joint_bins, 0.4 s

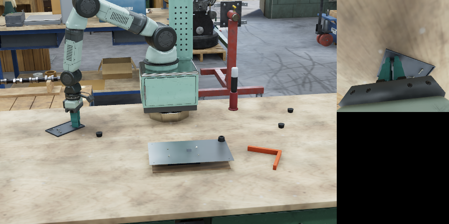R joints 72 56 -8 116 38 11 -7, 85 -431 16, 0 0 -100, 96 -29 0, 11. Camera 2013 -197 838, -92 9 -38, 10 99 -2

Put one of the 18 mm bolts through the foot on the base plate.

128 128 128 129 128 128 128 9
